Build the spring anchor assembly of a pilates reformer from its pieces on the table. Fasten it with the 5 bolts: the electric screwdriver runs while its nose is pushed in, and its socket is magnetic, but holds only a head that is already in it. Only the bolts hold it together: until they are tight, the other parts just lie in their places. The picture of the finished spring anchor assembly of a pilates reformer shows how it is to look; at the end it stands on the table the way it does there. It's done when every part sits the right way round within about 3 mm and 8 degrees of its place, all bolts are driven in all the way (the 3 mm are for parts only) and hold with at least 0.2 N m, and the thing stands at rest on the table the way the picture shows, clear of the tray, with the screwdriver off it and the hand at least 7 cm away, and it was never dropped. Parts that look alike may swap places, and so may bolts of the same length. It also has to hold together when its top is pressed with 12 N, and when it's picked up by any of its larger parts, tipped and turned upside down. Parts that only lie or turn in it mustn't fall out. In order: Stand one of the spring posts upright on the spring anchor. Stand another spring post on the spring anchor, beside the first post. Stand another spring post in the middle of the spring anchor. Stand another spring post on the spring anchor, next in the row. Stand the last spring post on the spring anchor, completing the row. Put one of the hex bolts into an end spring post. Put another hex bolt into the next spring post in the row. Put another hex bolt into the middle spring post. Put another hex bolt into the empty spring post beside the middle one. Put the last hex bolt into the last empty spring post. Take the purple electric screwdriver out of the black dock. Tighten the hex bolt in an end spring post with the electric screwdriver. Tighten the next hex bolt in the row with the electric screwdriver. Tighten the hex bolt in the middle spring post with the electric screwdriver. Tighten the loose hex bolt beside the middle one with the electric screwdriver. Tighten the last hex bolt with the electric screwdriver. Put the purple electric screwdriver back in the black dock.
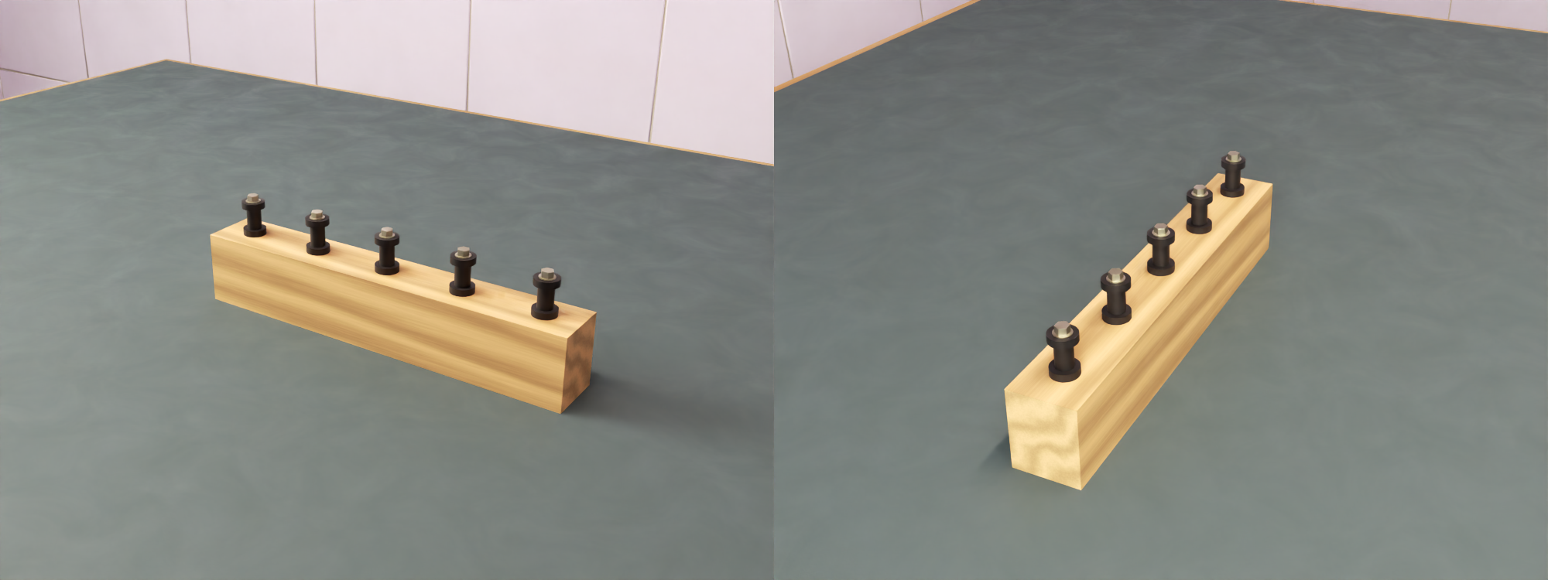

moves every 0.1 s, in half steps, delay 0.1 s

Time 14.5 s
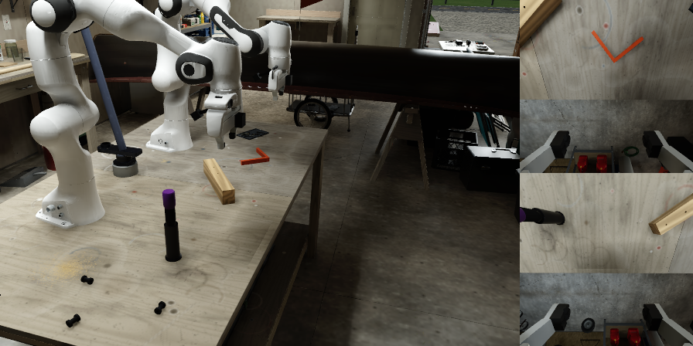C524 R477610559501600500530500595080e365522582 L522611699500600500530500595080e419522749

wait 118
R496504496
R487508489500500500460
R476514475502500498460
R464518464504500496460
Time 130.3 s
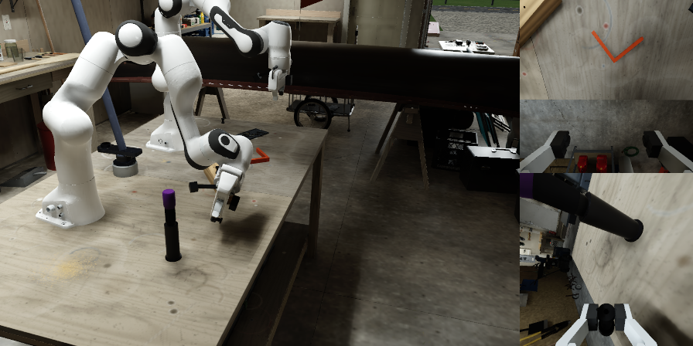C524 R468663540474552419478579557017e407547607 L522611699500600500530500595080e419522749

R507492546493466508500e474490530
R507492546493466508500
R507492548493464508500
R507492550492464506500
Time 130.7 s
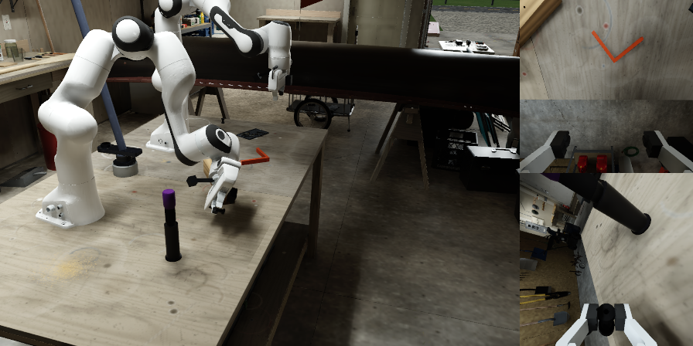C524 R469661550494546411459580544017e402544613 L522611699500600500530500595080e419522749

R505494550492466506500
R503492550493466508500
R503490552493464508500
R505490552494464506500
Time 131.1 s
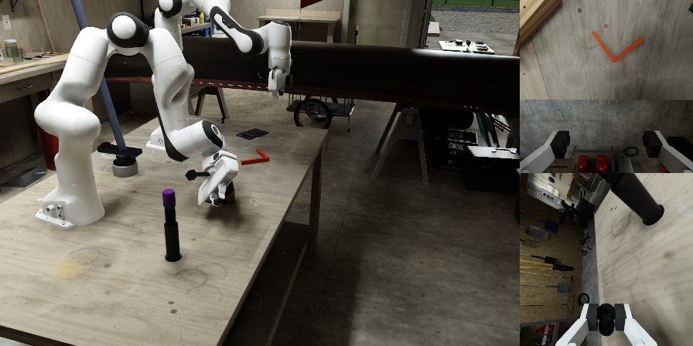C524 R470659561516541410444579526017e396541616 L522611699500600500530500595080e419522749

R505492550492466506500
R503490552493466508500
R503490554493464508500
R501492552493464508500
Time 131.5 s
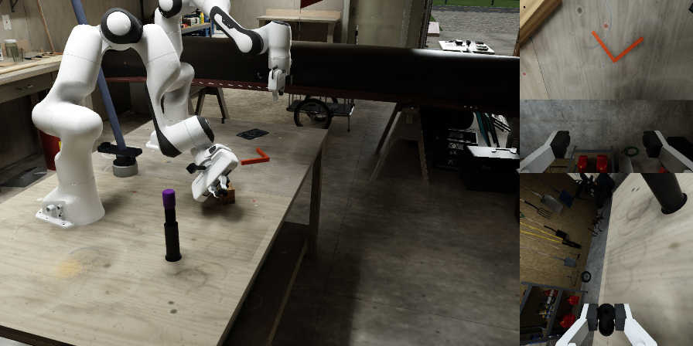C524 R471657573537538415436576505017e390538617 L522611699500600500530500595080e419522749

R501494550491466509500
R499492552491466509500e476490503
R499492554491466509500
R499494556491466509500
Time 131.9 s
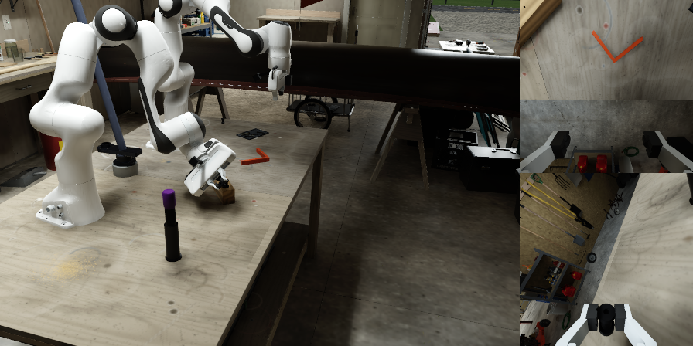C524 R471655584557535425432571482017e385535617 L522611699500600500530500595080e419522749

R499494556491466509500
R499494554489466509500
R499494554486466507500
R499492554486466507500
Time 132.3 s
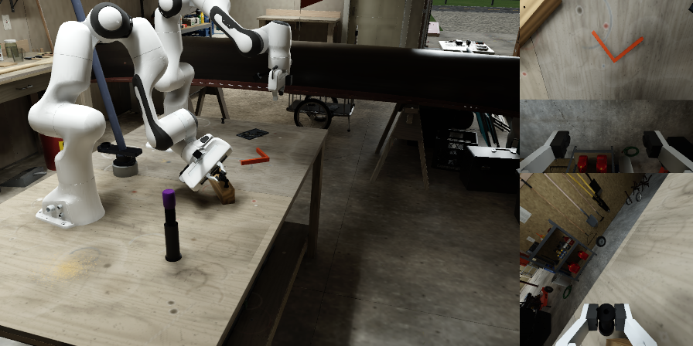C524 R471654596572534439435564459017e381533616 L522611699500600500530500595080e419522749

R495492554486466507500
R493496555484468507500
R494496559484468507500
R494498557482468505500e485498509
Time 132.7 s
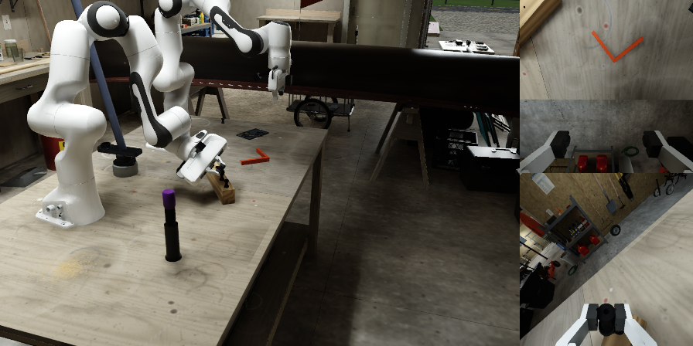C524 R470652609584532455445555437017e378531615 L522611699500600500530500595080e419522749

R494498557482468503500
R492498557480468501500
R491498555480470501500
R491498555480470499500
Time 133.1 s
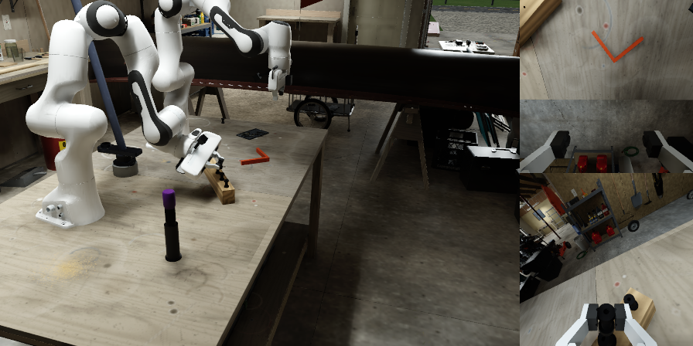C524 R468652621592529472462543418017e375531617 L522611699500600500530500595080e419522749

R493496555478470497500
R492498557478470495500
R489502555478472493500
R489504553477472491500e486512531
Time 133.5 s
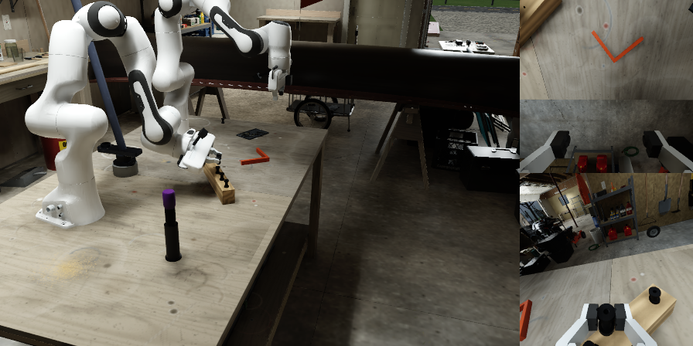C524 R466651633597523489483528406017e373532620 L522611699500600500530500595080e419522749

R489504553479472489500
R489508553479472487500
R488512557479474485500
R484518561481476485500
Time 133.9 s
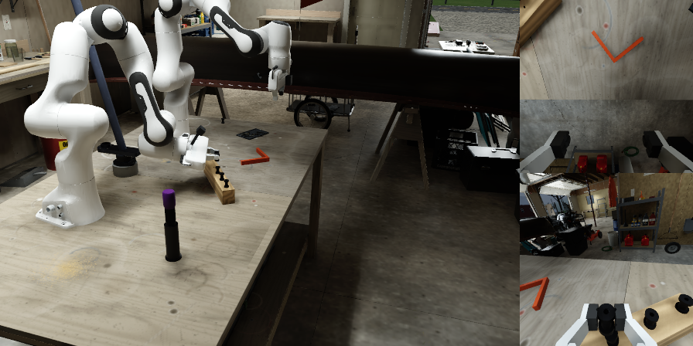C524 R464653645599514507505512401017e371535627 L522611699500600500530500595080e419522749

R482526563485480487500
R482534557489484489500e482546557
R486538539494492492500
R491536521498496496500
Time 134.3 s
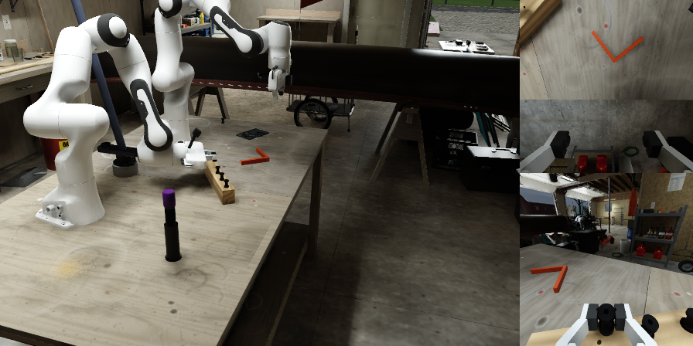C524 R460659657598507519519500402017e368544639 L522611699500600500530500595080e419522749

R495528508
R498518502
R500508500
hold
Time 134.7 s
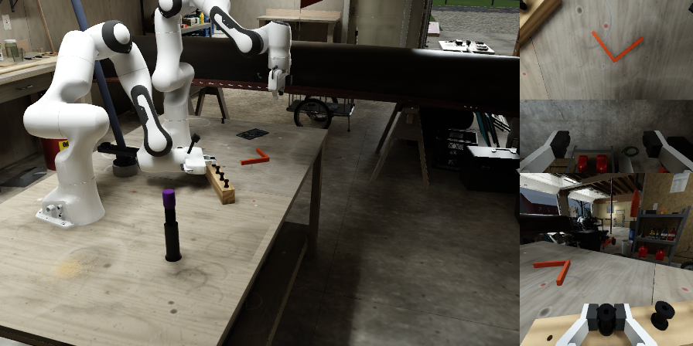C524 R459665659598506520520500402017e367550645 L522611699500600500530500595080e419522749

hold
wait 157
R500502498
R500504498
R500506498
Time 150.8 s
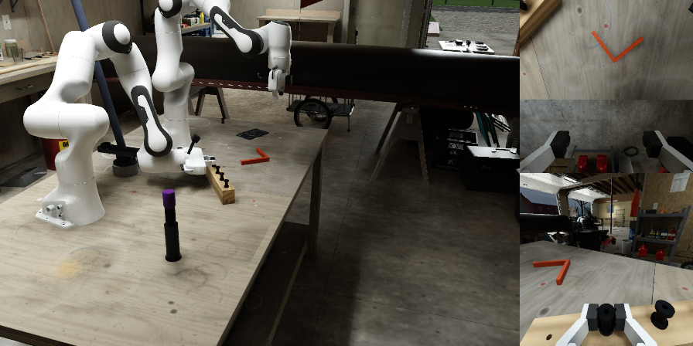C524 R459665659598506520520500402017e367550645 L522611699500600500530500595080e419522749

R500506498500500500515
R500504498500500500514
hold
hold
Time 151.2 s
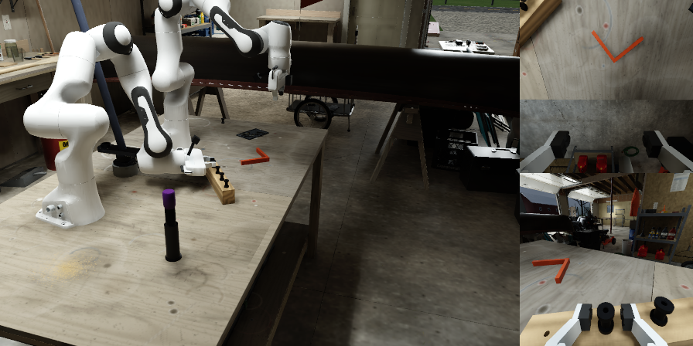C524 R459666659598506520520500402031e368551646 L522611699500600500530500595080e419522749

hold
R498492500 L496502506
R492480499 L493504518500500500460
R486464497500500502500 L490508535500500500460
R481450491498500504500 L485510549500500500460
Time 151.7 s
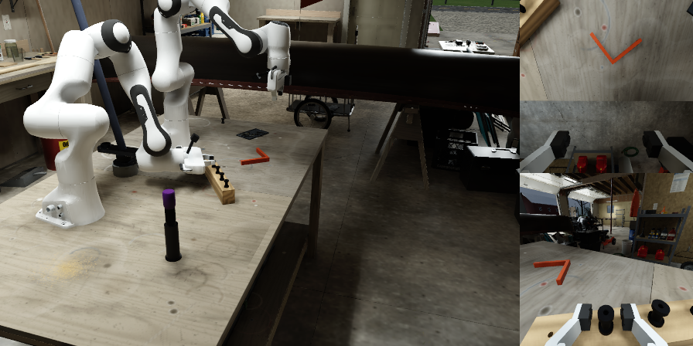C524 R458663658598506520520500402031e367549644 L521612702500600500530500595077e418522749

R482436475493502510500 L478514565500500500461
R487428453487504519500 L475520582
R494430434484506525500 L474526590
R499440420482506529500 L474528594
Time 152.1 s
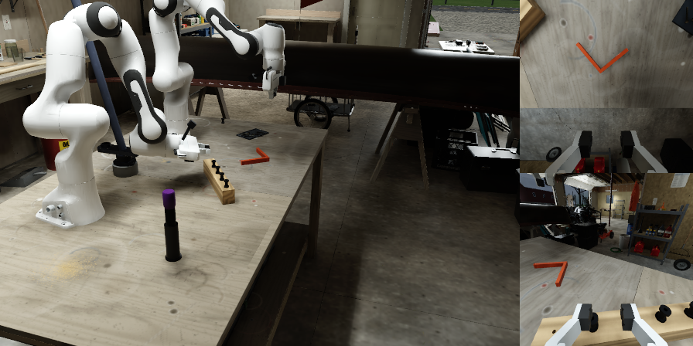C524 R454649651597517517519495402031e366533625 L516616717501600500530500595031e412521753

R504448412480506533500 L472528594
R506450405482506535500 L474528598
R508454403484504535500e472506303 L474526598
R506460401484506535500 L472526598
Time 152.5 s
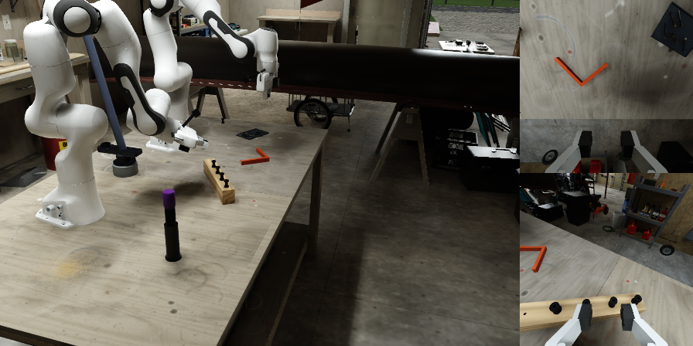C524 R455636629589545509518483403031e366523570 L510623741501600500530500595031e403521759

R506462397486506535500 L472526594
R504460396488506535500e417518429 L474528592
R502462402490506533500 L474526592
R501466416492504529500 L470524596
